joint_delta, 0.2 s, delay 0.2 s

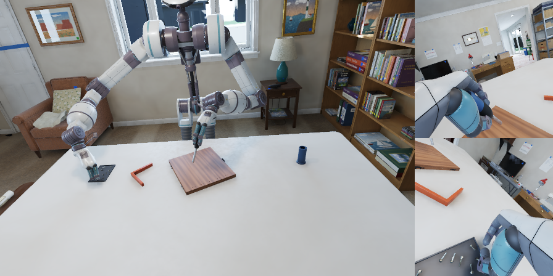R joints 21 59 -26 83 84 -46 -41, 606 -497 29, 1 0 -100, 80 60 1, 0, tips 24 44 133, 27 73 136, 9 55 93. L joints 8 30 -28 129 2 -57 46, 541 67 179, 34 -30 -89, -93 4 -37, 21, tips 22 -36 153, 35 -79 155, 9 -77 154. Torso joints 564. Base. Camera 1546 199 760, -87 -7 -49, -4 100 -9

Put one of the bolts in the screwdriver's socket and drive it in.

Rt500500500i500500500m500500500 L500500500501500499500485t503469489i496518494m499513495 B500500500
